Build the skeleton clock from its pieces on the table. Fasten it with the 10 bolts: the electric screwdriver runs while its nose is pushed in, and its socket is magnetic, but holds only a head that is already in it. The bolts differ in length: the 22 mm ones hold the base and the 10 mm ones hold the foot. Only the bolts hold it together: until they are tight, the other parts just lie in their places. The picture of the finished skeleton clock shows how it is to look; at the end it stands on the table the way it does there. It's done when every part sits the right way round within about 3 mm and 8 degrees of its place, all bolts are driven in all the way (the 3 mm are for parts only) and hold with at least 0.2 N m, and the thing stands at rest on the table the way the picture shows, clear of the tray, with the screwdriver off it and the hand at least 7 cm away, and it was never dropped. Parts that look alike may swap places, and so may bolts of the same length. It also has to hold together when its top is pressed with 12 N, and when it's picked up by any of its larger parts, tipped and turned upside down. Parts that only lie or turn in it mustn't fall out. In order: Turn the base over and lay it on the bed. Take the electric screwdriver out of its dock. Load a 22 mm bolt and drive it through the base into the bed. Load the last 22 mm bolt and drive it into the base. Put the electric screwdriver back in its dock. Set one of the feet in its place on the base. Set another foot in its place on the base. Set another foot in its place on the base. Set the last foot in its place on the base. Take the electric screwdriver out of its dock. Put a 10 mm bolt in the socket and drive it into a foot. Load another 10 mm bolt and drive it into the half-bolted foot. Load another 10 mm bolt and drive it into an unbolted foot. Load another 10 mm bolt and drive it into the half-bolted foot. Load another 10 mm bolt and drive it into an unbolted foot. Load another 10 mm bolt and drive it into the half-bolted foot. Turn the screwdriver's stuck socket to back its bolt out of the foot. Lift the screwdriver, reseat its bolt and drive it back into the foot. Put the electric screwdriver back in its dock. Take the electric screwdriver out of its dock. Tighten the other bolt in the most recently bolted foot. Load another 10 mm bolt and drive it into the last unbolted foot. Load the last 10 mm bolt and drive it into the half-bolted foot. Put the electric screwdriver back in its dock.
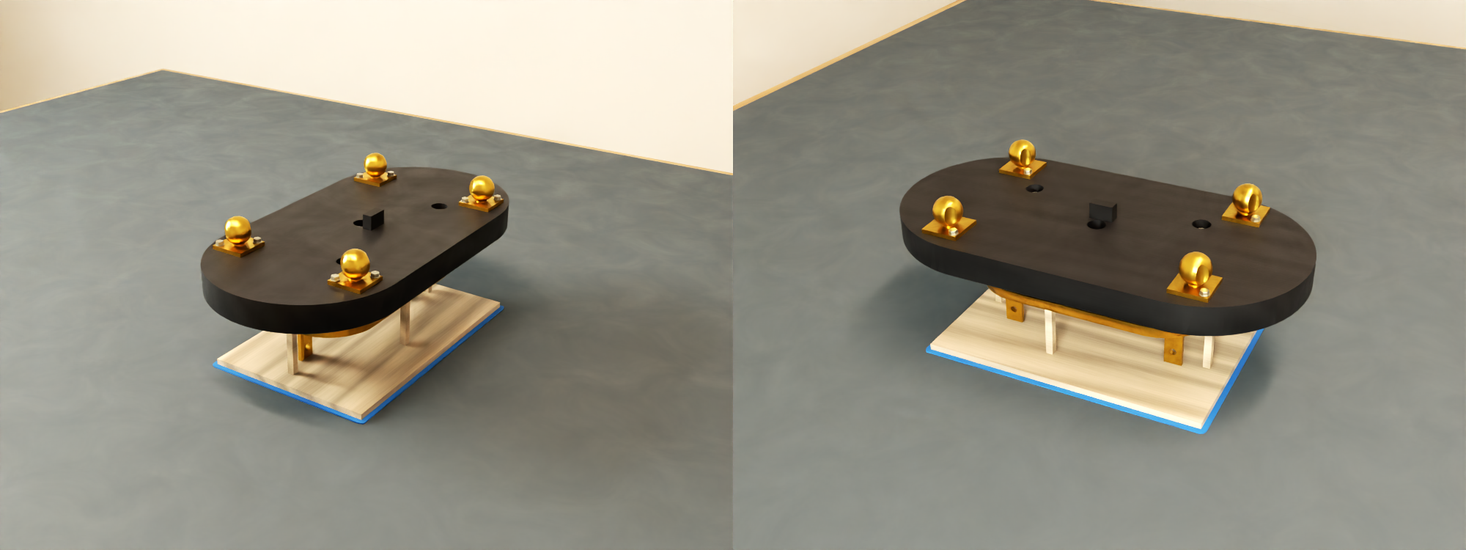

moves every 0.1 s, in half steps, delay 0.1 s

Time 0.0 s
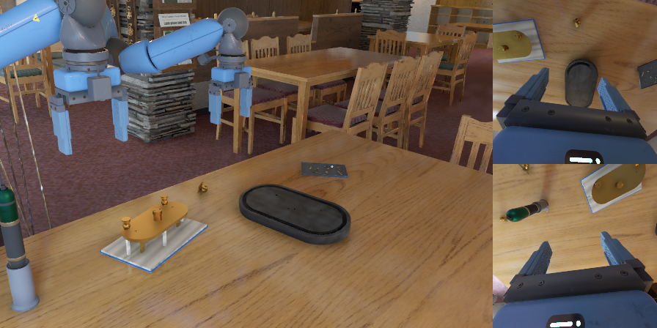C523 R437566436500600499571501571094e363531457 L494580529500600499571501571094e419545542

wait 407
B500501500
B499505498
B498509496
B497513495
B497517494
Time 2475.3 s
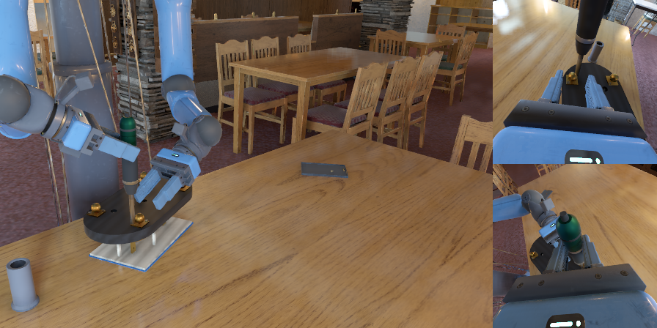C523 R449575452575551541545505411030e375568498 L452605459452541422415499552044e454574580

hold
L500500500
hold
hold
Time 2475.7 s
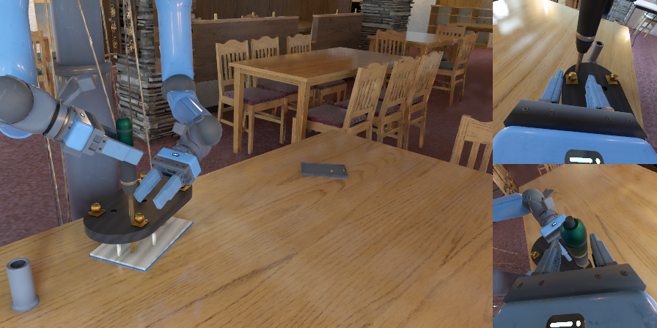C523 R449575453575552542545506411055e375569499 L452605460452541422415499552044e454574580

hold
R500510500
R498522502500500498500
R498530502
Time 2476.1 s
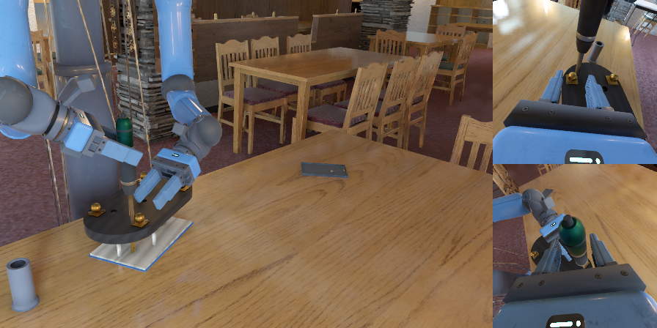C523 R449576453575552542545507411055e375569499 L452605460452541422415499552044e454574580

R500534502502502498500
R500534502
R498532500
R498530500500500500500
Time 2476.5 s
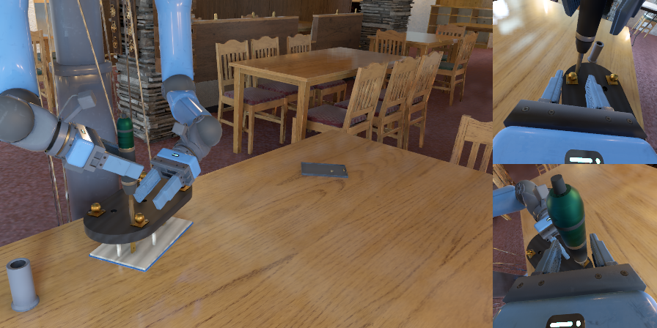C523 R449583454576550542545507411055e374569501 L452605460452541422415499552044e454574580

R500528502502500500500
R500518502
hold
hold
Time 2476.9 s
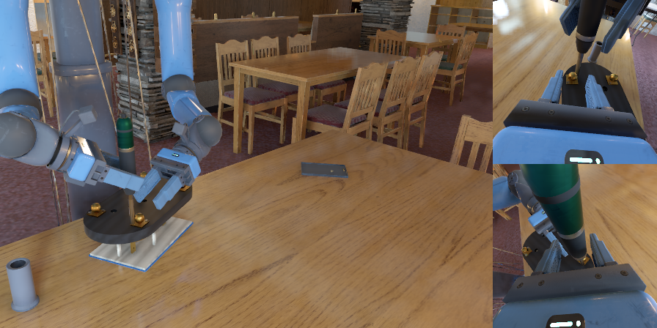C523 R449589454576549542545507411055e374570502 L452605460452541422415499552044e454574580

hold
hold
hold
hold
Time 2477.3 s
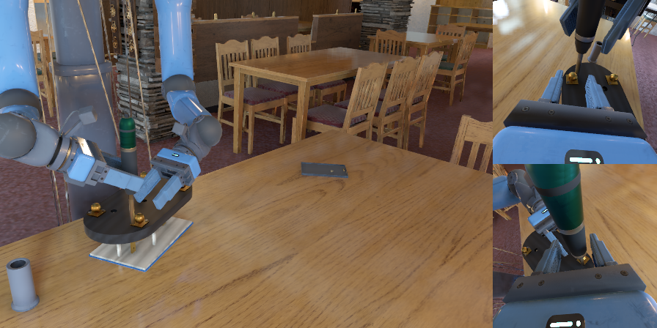C523 R449589454576550542545507411055e373570502 L452605460452541422415499552044e454574580

hold
hold
hold
hold
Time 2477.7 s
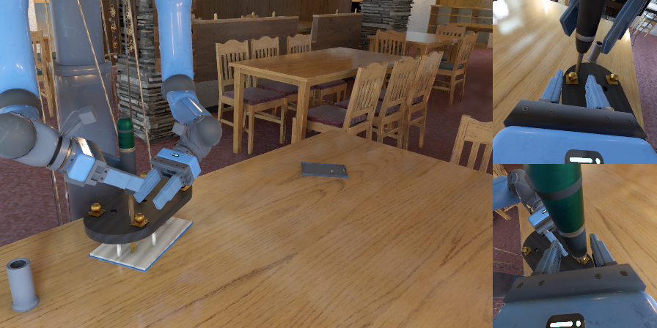C523 R449589454576550542545507411055e373570502 L452605460452541422415499552044e454574580

hold
hold
hold
hold
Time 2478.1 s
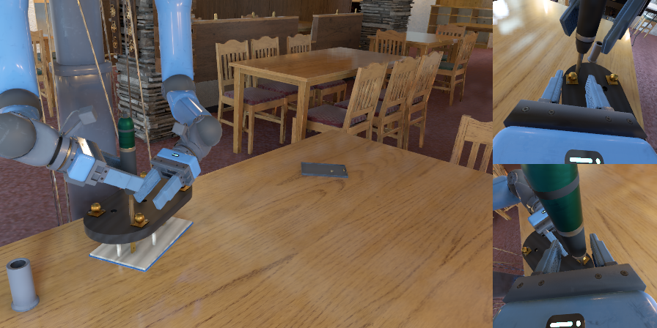C523 R449589454576550542545507411055e373570502 L452605460452541422415499552044e454574580

hold
hold
hold
hold
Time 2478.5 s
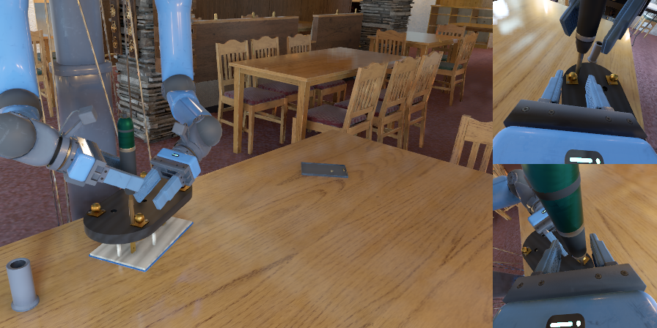C523 R449589454576550542545507411055e373570502 L452605460452541422415499552044e454574580

hold
hold
hold
hold
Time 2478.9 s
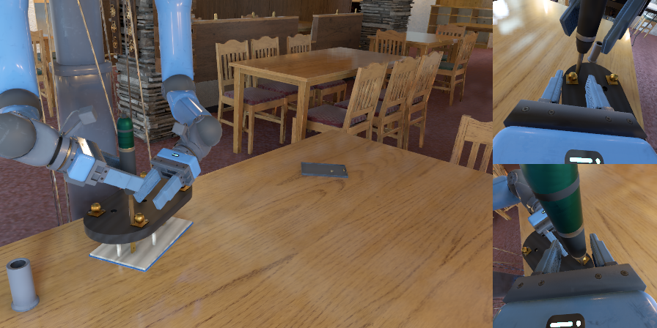C523 R449589454576550542545507411055e373570502 L452605460452541422415499552044e454574580

hold
hold
hold
hold
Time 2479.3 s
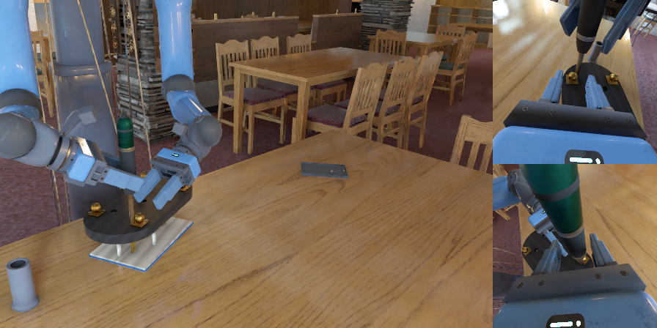C523 R449589454576550542545507411055e373570502 L452605460452541422415499552044e454574580

hold
hold
hold
hold
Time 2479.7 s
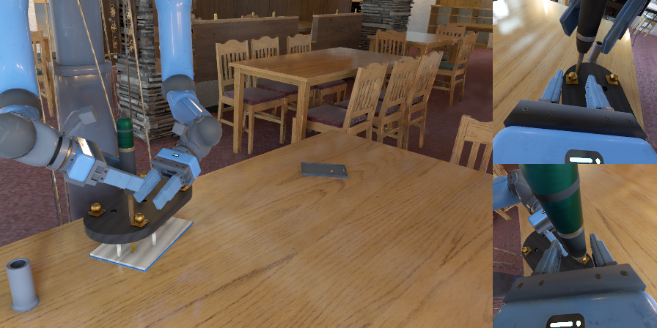C523 R449589454576550542545507411055e373570502 L452605460452541422415499552044e454574580

hold
hold
hold
hold
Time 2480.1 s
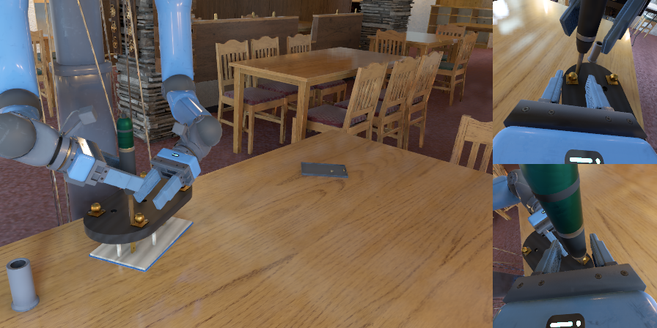C523 R449589454576550542545507411055e373570502 L452605460452541422415499552044e454574580

hold
hold
hold
hold
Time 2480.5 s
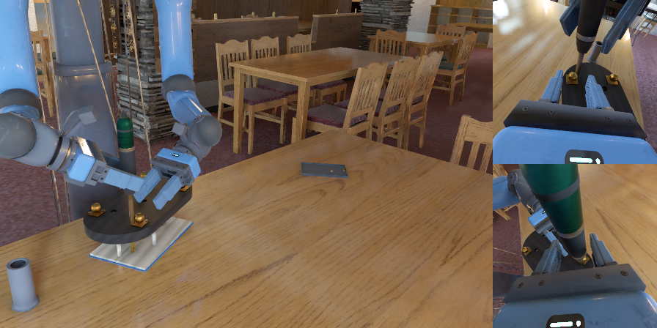C523 R449589454576550542545507411055e373570502 L452605460452541422415499552044e454574580

hold
hold
hold
hold
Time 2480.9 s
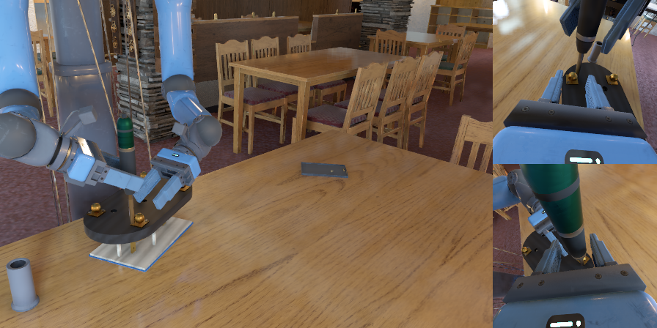C523 R449589454576550542545507411055e373570502 L452605460452541422415499552044e454574580

hold
hold
hold
hold
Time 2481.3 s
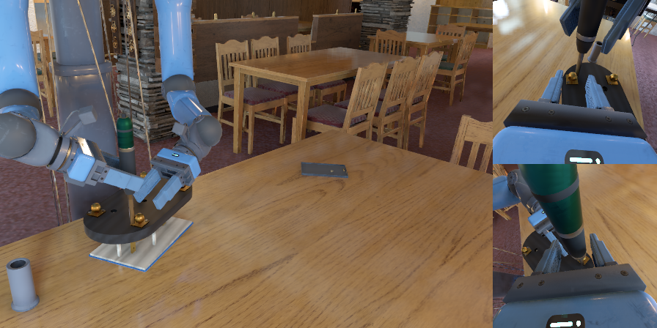C523 R449589454576550542545507411055e373570502 L452605460452541422415499552044e454574580

hold
hold
hold
hold
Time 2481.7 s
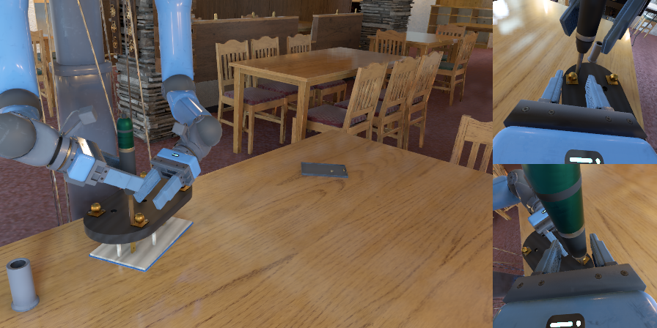C523 R449589454576550542545507411055e373570502 L452605460452541422415499552044e454574580

hold
hold
hold
hold
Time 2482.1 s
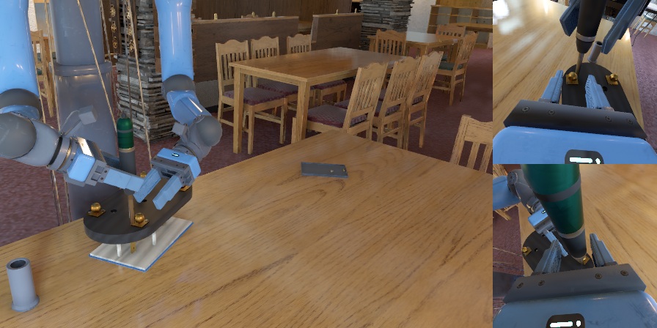C523 R449589454576550542545507411055e373570502 L452605460452541422415499552044e454574580

hold
hold
hold
hold
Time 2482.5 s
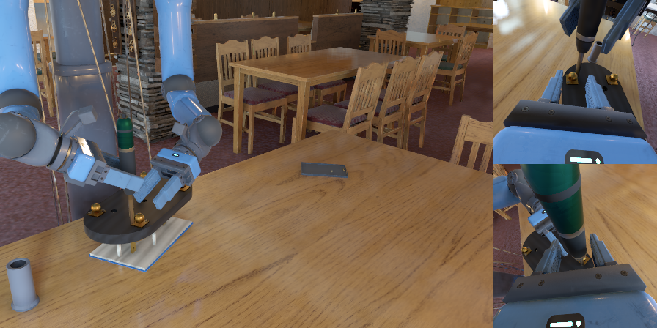C523 R449589454576550542545507411055e373570502 L452605460452541422415499552044e454574580

hold
hold
hold
hold
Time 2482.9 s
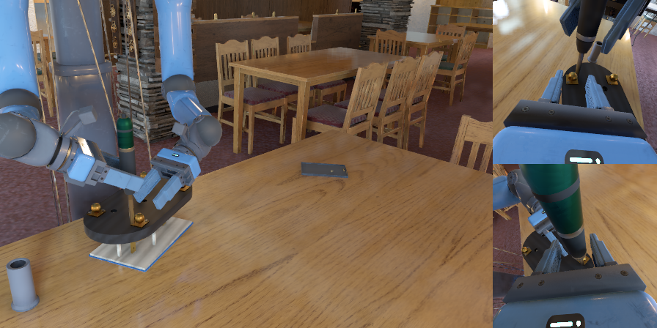C523 R449589454576550542545507411055e373570502 L452605460452541422415499552044e454574580

hold
hold
hold
hold
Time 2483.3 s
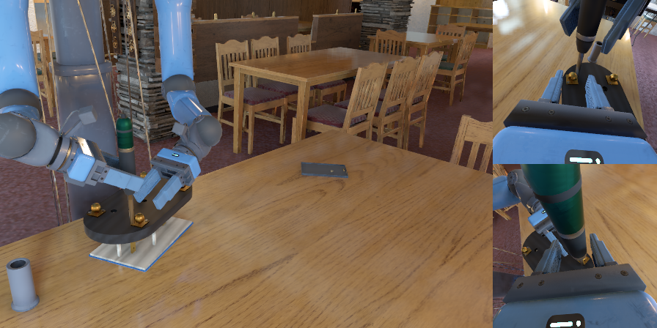C523 R449589454576550542545507411055e373570502 L452605460452541422415499552044e454574580

hold
hold
hold
hold
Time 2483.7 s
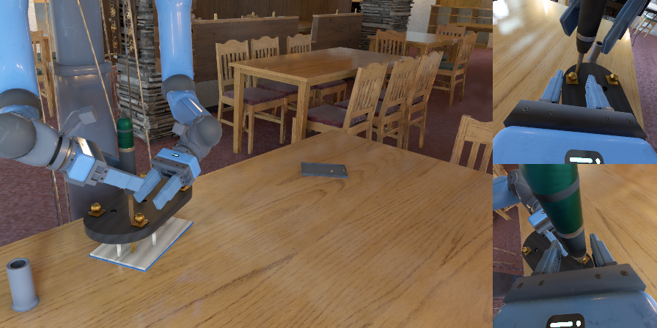C523 R449589454576550542545507411055e373570502 L452605460452541422415499552044e454574580

hold
hold
hold
hold
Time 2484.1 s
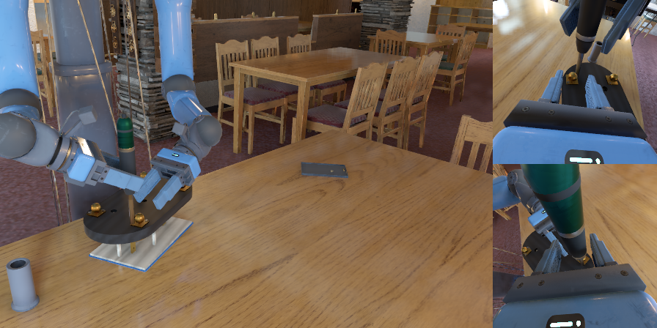C523 R449589454576550542545507411055e373570502 L452605460452541422415499552044e454574580

hold
hold
hold
hold
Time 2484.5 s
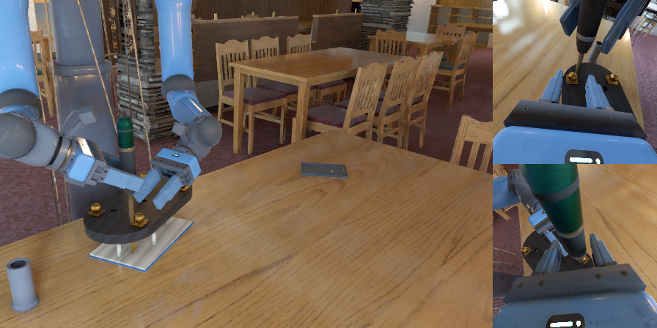C523 R449589454576550542545507411055e373570502 L452605460452541422415499552044e454574580

hold
hold
hold
hold
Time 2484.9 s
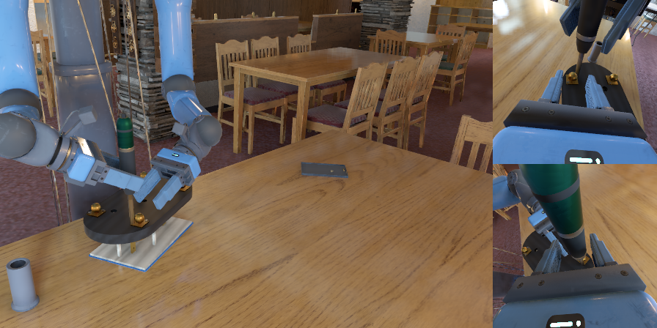C523 R449589454576550542545507411055e373570502 L452605460452541422415499552044e454574580

hold
hold
hold
hold
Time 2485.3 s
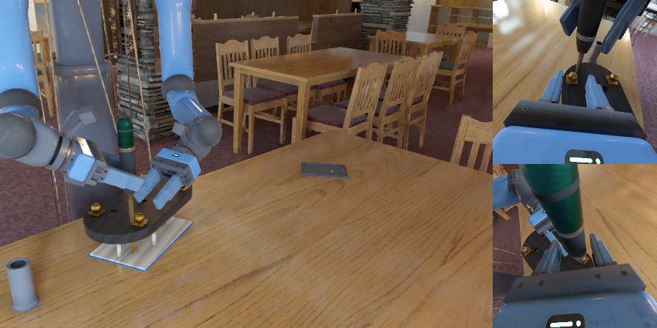C523 R449589454576550542545507411055e373570502 L452605460452541422415499552044e454574580

hold
hold
hold
hold
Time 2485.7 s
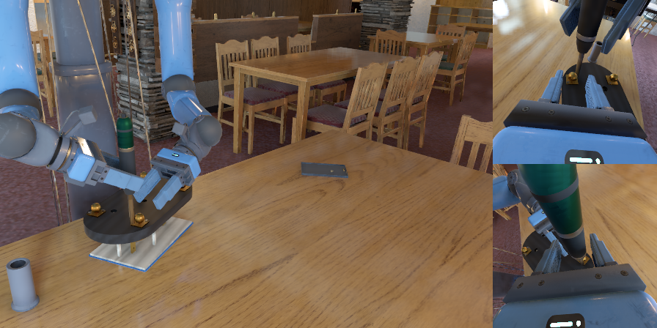C523 R449589454576550542545507411055e373570502 L452605460452541422415499552044e454574580

hold
hold
hold
hold
